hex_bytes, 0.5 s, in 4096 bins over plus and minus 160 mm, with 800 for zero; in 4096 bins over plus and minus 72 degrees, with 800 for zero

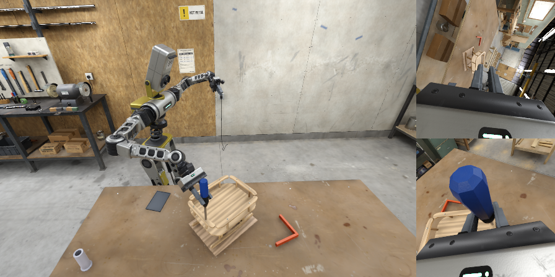R -32 616 563, 56 60 -57, -71 0 -71, 32. L 78 454 1423, 37 42 -83, 17 -91 -39, 13. Base. Camera 944, -2 51 86, 100 4 0

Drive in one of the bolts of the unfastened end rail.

7D580481C800800800CD0800800800800800800E1B800800800
